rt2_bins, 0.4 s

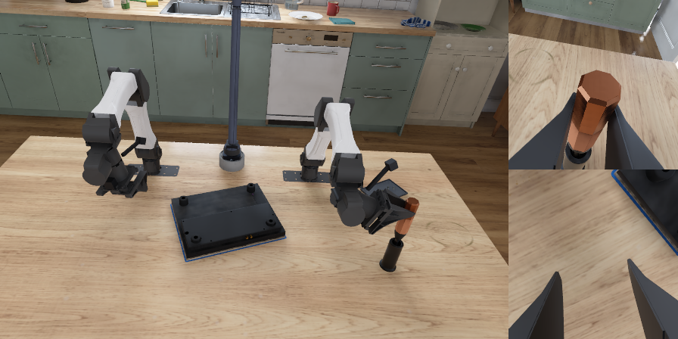R 326 -276 130, -11 18 -98, 22 96 15, 63. L 481 482 222, 5 92 -38, 100 -5 0, 32. Camera 1206 48 850, -81 3 -58, 0 100 5

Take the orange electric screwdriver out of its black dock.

0 128 191 143 170 179 70 22 126 127 170 128 127 126 179
